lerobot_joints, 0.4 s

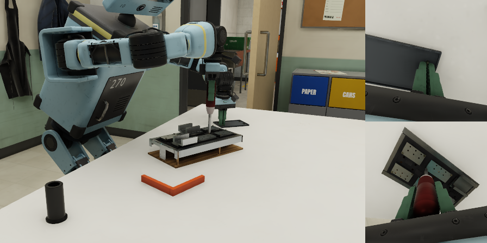R joints 124 17 -84 95 -85 97 58, 488 -32 207, 0 0 -100, 33 -94 0, 33. L joints 90 66 -77 116 -107 82 2, 431 333 16, 0 1 -100, -74 -67 -1, 3. Torso joints 375. Base. Camera 851 -1163 422, -37 89 -25, 92 39 2
{"right_j1.pos": 124.1, "right_j2.pos": 17.4, "right_j3.pos": -84.1, "right_j4.pos": 94.7, "right_j5.pos": -84.8, "right_j6.pos": 96.9, "right_j7.pos": 58.3, "right_grip.pos": 30, "left_j1.pos": 90.3, "left_j2.pos": 66.4, "left_j3.pos": -77.4, "left_j4.pos": 116.4, "left_j5.pos": -106.9, "left_j6.pos": 82.5, "left_j7.pos": 2.1, "left_grip.pos": 3, "t1.pos": 374.6, "forward.pos": 0.0, "left.pos": 0.0, "turn_left.pos": 0.0}

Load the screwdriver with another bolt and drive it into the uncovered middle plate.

{"right_j1.pos": 123.8, "right_j2.pos": 17.8, "right_j3.pos": -84.1, "right_j4.pos": 95.5, "right_j5.pos": -85.0, "right_j6.pos": 96.5, "right_j7.pos": 58.6, "right_grip.pos": 0, "left_j1.pos": 91.5, "left_j2.pos": 66.3, "left_j3.pos": -79.5, "left_j4.pos": 116.0, "left_j5.pos": -106.9, "left_j6.pos": 81.5, "left_j7.pos": 2.2, "left_grip.pos": 0, "t1.pos": 375.2, "forward.pos": 0.0, "left.pos": 0.1, "turn_left.pos": 0.0}
